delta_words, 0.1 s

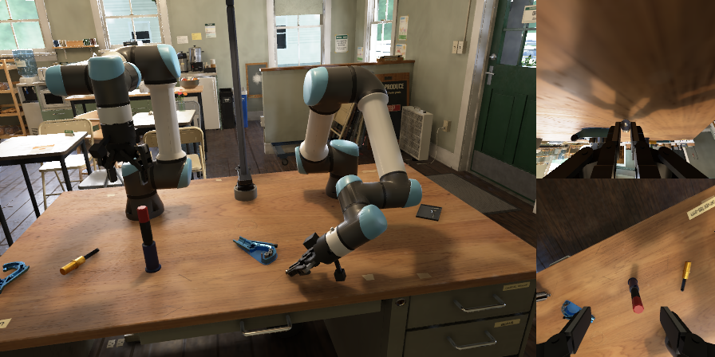R -374 329 876, 0 100 -1, -96 1 29, 85. L 54 630 887, -68 68 27, -38 -1 -93, 13. Camera 659, -2 37 93, 100 4 0

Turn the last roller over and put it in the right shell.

R right 0 L left 2 up 12 away 1 tipright 1 close 13
